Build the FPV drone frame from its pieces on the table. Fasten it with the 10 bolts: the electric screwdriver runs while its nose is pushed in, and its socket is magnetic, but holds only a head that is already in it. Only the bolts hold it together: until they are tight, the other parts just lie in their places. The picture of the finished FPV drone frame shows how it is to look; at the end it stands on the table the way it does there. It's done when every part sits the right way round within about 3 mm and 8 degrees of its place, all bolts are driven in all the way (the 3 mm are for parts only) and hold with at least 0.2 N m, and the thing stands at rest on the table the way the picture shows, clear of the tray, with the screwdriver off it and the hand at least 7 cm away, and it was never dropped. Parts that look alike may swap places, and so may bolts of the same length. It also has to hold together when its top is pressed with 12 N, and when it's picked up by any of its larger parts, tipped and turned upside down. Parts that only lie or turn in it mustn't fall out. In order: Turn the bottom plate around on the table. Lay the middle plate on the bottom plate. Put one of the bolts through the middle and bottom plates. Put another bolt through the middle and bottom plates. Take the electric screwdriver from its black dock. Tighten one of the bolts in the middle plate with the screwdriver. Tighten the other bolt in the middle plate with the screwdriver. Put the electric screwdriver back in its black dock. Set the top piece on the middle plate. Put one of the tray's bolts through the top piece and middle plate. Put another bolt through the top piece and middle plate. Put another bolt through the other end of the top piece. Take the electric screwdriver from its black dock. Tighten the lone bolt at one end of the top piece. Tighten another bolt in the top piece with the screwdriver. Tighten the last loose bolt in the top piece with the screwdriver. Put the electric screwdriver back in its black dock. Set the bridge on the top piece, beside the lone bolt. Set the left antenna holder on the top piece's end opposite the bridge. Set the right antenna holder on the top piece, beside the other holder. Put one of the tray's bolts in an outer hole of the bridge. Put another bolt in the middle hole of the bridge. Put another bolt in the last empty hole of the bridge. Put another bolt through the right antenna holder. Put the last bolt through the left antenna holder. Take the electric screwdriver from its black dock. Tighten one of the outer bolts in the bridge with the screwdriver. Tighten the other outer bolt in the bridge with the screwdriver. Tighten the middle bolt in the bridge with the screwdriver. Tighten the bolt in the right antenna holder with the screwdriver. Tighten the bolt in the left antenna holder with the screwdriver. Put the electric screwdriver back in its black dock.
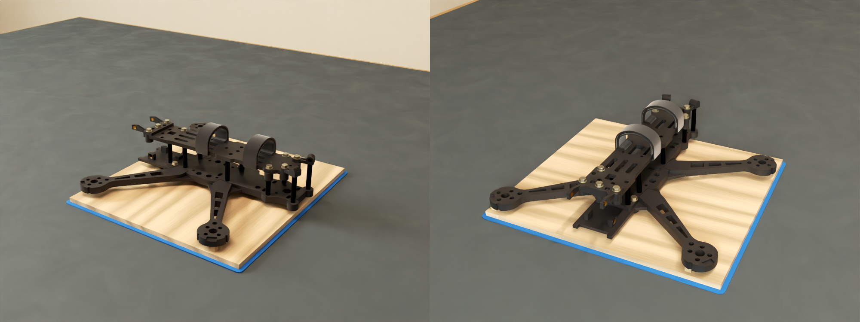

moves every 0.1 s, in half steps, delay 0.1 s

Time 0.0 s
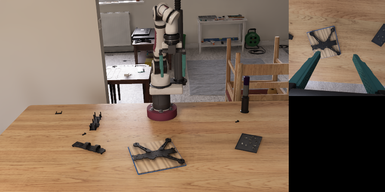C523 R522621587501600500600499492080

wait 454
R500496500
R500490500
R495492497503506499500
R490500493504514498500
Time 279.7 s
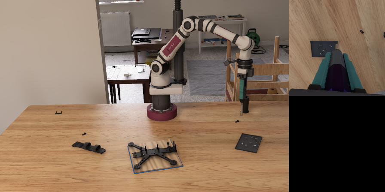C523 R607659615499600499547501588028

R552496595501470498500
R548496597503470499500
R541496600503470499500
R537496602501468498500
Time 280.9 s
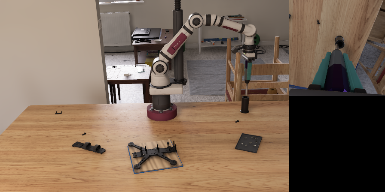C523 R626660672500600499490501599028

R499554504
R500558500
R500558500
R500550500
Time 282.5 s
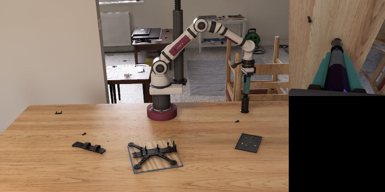C523 R626680673499600500489500599028

R500514500
R500510500
R499508502501500498518
hold
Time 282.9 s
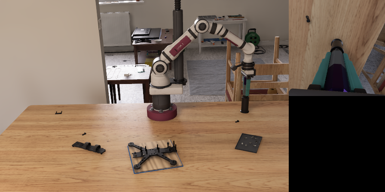C523 R626683673500600500489500599028

hold
hold
hold
R500494500
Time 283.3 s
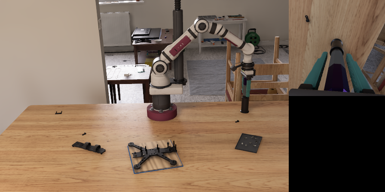C523 R626683673500600500489500599046

R501482498499500502500
R501462498
R500442500
R500428500
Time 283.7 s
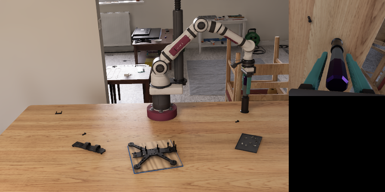C523 R626675673500600500489500599046

R500424500500498500500
R500426500
R500428500500500500500
R500444500
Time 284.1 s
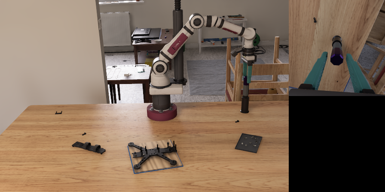C523 R626659673501600500488500599046

R499462502
R500480500
R500492500
hold
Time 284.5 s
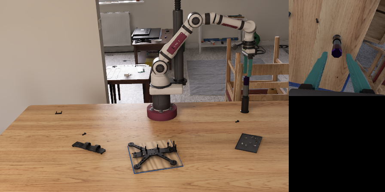C523 R626654673500600500488500599046

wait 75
R500498500
R501492498
R500484493501502498500
R498480477
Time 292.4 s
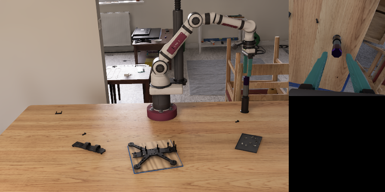C523 R626653673500600500489500599046

R496482459500502500500
R495488436499504502500
R492496415499506502500
R488506403499506502500
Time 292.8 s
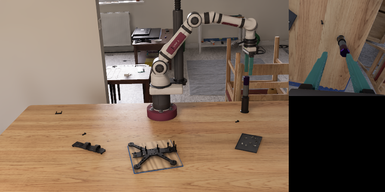C523 R625650662500600500491500600046

R483512397500506500504
R477516395500508500500
R471516396499508502500
R467516398497506501497
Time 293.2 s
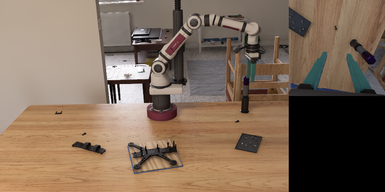C523 R621652641500600501496499600050

R462514399497506501500
R456514400497508501500
R451516404499508502500
R447514406499506502500
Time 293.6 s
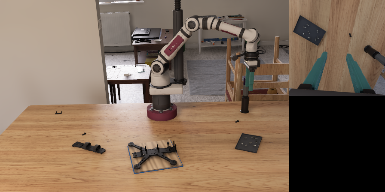C523 R612655619500600501501499600047

R445512410497506501500
R440512411497508501500
R433514414499508502504
R429514416499506502500
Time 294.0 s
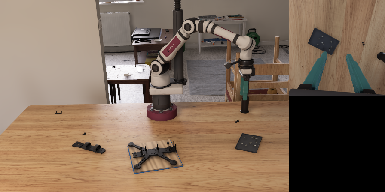C523 R602658603500600501506499600047

R426514421499506502500
R421514425499506502500
R417516430499508502500
R418516432499508502500
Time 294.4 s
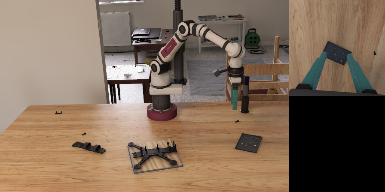C523 R584661584500600502511498599051

R416514436497506501500
R412512441497506501503
R407512444499508502500
R405514448499508502500
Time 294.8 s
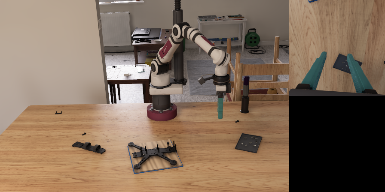C523 R566664571501600501516499599053

R402514453499506502496
R400514459499506502500
R399514463499508502500
R396516471499508502500
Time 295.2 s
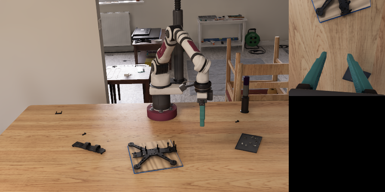C523 R545666562501600501521499598050

R396516475499506502500
R394514482501506503500
R392512485501508503500
R391512489499508502500
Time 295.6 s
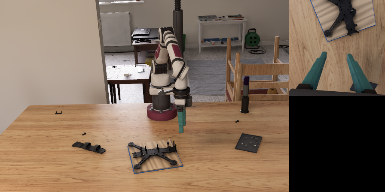C523 R522670557501600502526498597050

R392514495499506502504
R393514500499506502500
R393514505499508502500
R392514509499508502497
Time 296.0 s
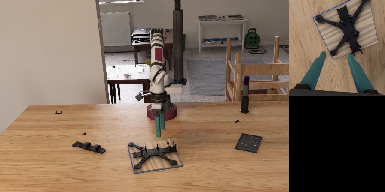C523 R500672557501600501531499595054

R393514515501508503500
R396514519501506503500
R395514523499506502500
R395514530499508502500
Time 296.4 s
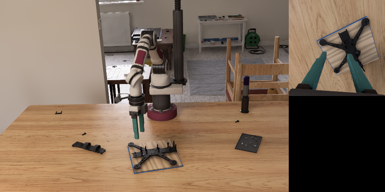C523 R477675560501600501536499593051

R399514535501508503500
R400514541501508503500
R402514542501506503504
R405514547499506502500
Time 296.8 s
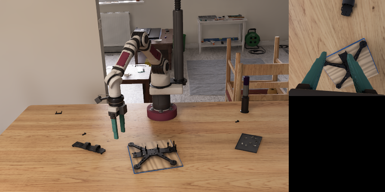C523 R456678568501600500541499591051

R408514554499508502500
R410514558501508503500
R413516557502506501500
R423522557502506501500
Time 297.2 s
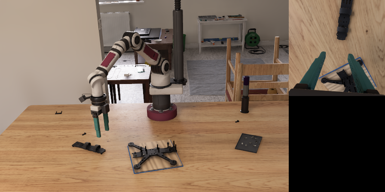C523 R437681579501600499545500589055

R436528551501506503500
R454540539501504503503
R470550526
R485552512
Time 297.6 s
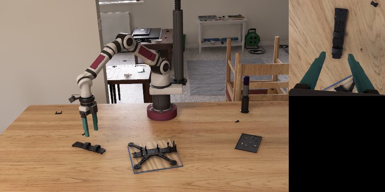C523 R425688589501600500548500587055

R495548504499502502497
R499536502
R499524502
hold
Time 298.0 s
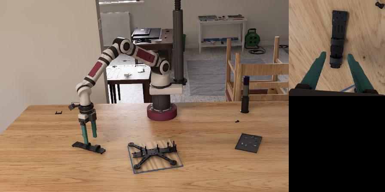C523 R423697590501600499549500587053

hold
hold
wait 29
R500502500
R501508498502498501500
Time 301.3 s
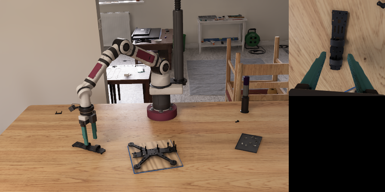C523 R423698590500600499549501587053

R501516498
R500526500502498501500
R500534500
R500536500
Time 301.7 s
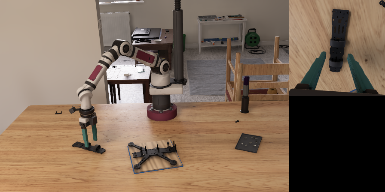C523 R423702590500600500548500588053

R500528500
R500520500
R500512500500500500460
R500504500500500500460
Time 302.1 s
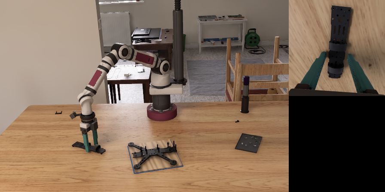C523 R423708590500600500548500588053

R500500500500500500460
R500500500500500500490
R500500500500500500490
R500500500500500500490
hold
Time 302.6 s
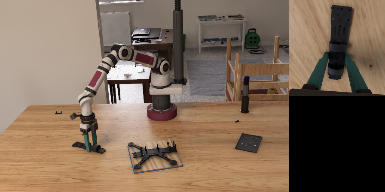C523 R423708590500600501548500588040

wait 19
R500496500
R500488500
R503478499500498500500
R509466497
R523460491501494498500
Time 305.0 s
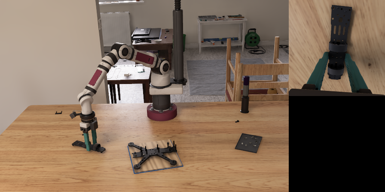C523 R424705590500600500547500588040

R540460484501490498500
R559468477502486497500
R578480473502482497500
R592488471502480497500
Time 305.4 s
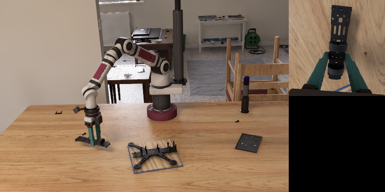C523 R432698587500600501542499591040

R601490469502478497500
R602492470502476497500
R602494475501476498500
R602494477501474498500
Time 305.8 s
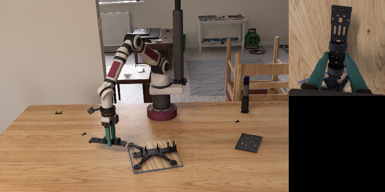C523 R454695580500600503524497597040

R603494480501474498500
R604492481499474497500
R604494486498474499500
R601494486498474499500
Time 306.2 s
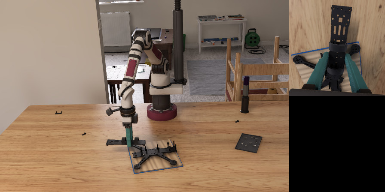C523 R473694576499600503508497600040

R600494491498474499500
R591496494497476498500
R574504494498480496500
R553512497499486497500
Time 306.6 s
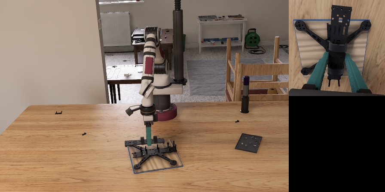C523 R494693574498600501489498599040

R533518498498492499500
R517520500498496499500
R506516499
R500508500
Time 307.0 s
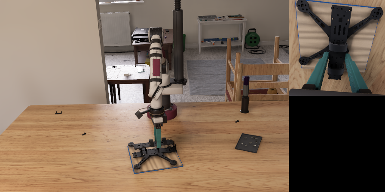C523 R502696573499600501482499598040

hold
hold
R500500500
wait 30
R500502500
R500504500
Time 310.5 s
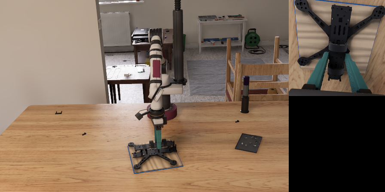C523 R502697573499600501482499598040

R500506500
R500504500499500497500
R502502501
R501502503
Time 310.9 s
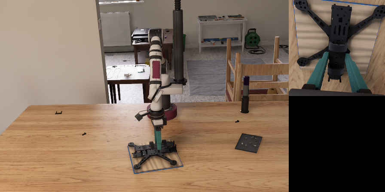C523 R502698573500600500482500598040

R500502500
R500502500
hold
hold
R500502500
